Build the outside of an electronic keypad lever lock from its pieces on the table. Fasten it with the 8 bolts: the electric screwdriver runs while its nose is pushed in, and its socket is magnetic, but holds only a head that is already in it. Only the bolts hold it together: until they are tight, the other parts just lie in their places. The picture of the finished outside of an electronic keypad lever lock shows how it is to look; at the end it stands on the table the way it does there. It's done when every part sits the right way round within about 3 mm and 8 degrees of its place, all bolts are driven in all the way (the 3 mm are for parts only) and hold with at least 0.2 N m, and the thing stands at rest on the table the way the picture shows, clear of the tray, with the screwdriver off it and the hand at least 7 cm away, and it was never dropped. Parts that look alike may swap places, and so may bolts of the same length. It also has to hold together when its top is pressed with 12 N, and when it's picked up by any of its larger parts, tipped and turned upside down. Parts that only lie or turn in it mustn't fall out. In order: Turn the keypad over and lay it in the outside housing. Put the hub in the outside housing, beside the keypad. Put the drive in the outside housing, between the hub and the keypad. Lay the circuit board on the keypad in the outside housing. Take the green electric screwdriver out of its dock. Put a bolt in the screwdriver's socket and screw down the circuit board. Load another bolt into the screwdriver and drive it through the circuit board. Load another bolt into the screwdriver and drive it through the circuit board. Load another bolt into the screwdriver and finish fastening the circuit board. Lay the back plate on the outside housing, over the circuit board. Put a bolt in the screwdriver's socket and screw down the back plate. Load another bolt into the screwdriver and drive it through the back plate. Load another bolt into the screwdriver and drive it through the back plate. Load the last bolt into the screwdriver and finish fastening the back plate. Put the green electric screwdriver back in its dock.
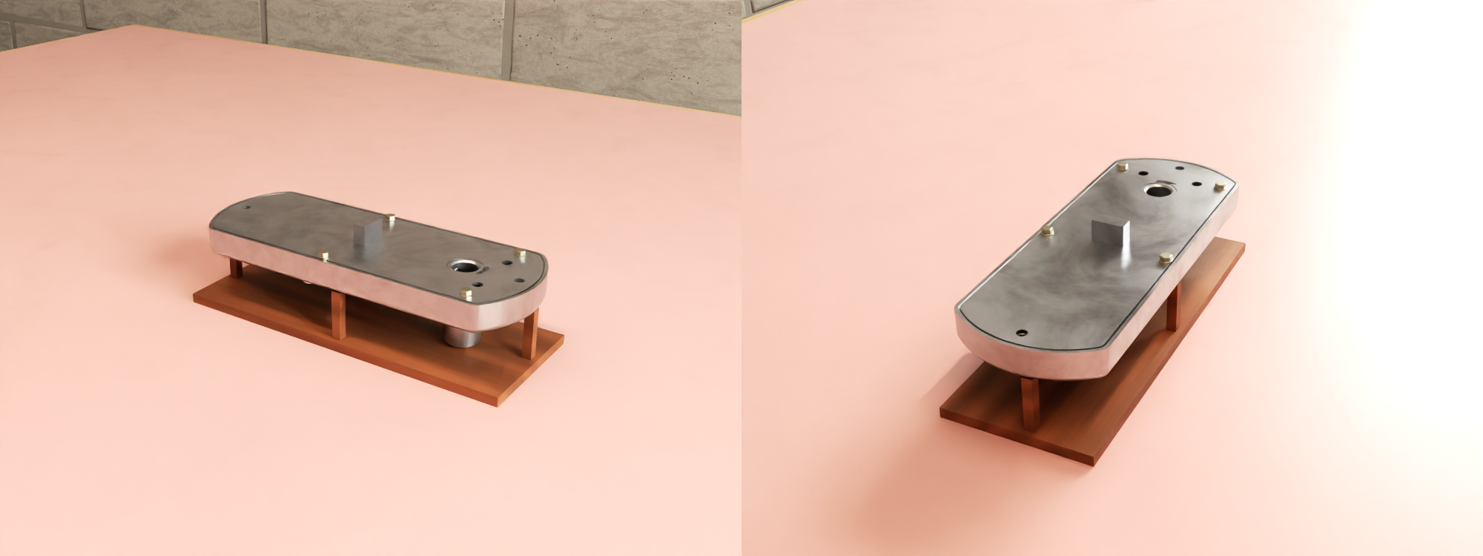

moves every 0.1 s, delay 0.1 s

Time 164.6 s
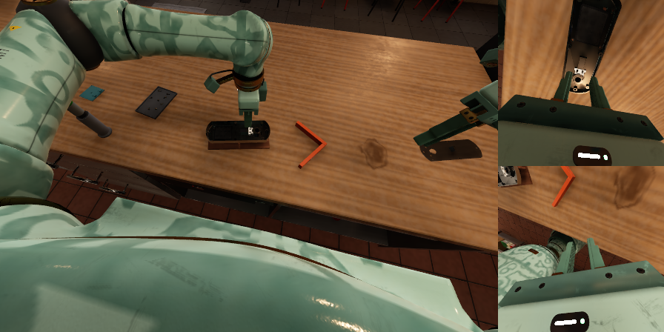C565 R593577300459591492589542519024e634544237 L499601335498600500496500600033e429538324

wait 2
B500502500
B500510500
B500521500
R497499500500500499500 L497499500 B500533500
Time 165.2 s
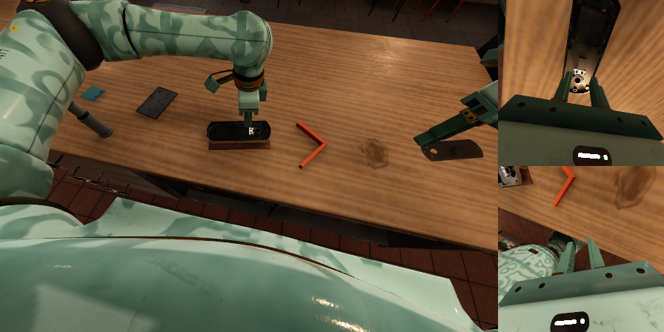C565 R593577300459591492589542519024e633544237 L499601335498600500496500600033e428538324

B500543500
B500551500
B500556500
B500560500
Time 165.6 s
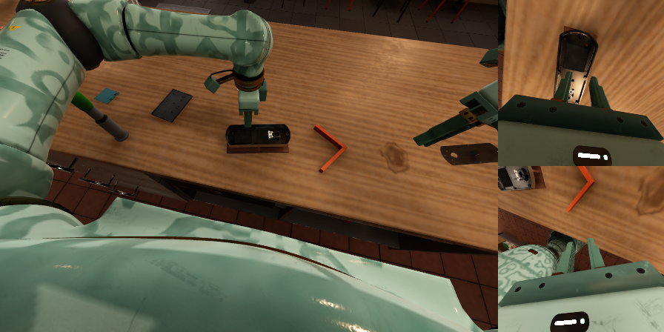C565 R593577300459591492589541519024e634544237 L499601335498600500496500600033e429538324

B500560500
B500557500
B500551500
B500541500
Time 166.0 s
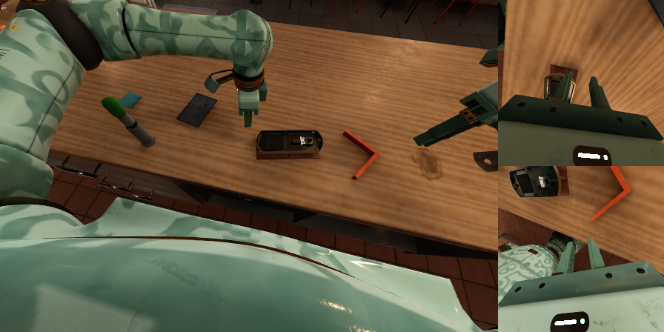C565 R593577300460591492589541519024e631544237 L499601335498600500496500600033e426538324

B500531500
B500520500
hold
hold
